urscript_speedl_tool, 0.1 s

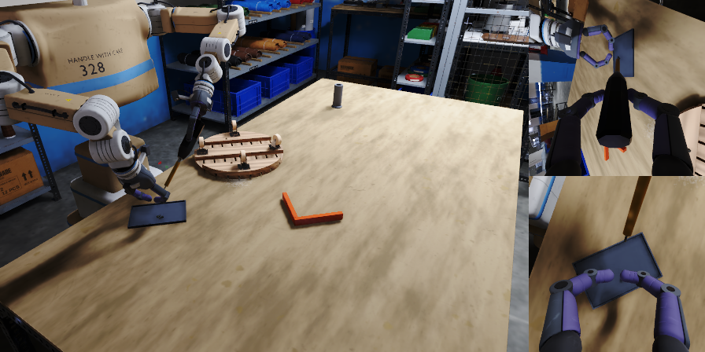R -293 560 811, 14 89 43, 96 -2 -28, 8, tips 0 -12 130, 0 12 131. L -213 451 958, -19 65 -73, -15 72 68, 26, tips 0 20 145, 0 -22 146. Base. Camera 606, 0 51 86, 100 0 0

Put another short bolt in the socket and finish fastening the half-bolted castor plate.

speedl(in_tool([-0.013, 0.011, -0.011, 0.50, -0.48, -1.10]), a=5) # right
rq_move(240) # right
set_thumb([0.000, 0.000, 0.000]) # right
set_index([0.000, 0.000, 0.000]) # right
speedl(in_tool([-0.044, 0.053, -0.207, -0.34, -0.03, 0.35]), a=5) # left
rq_move(234) # left
set_thumb([0.000, 0.000, 0.000]) # left
set_index([0.000, 0.000, 0.000]) # left
set_base([0.000, 0.000, 0.00])
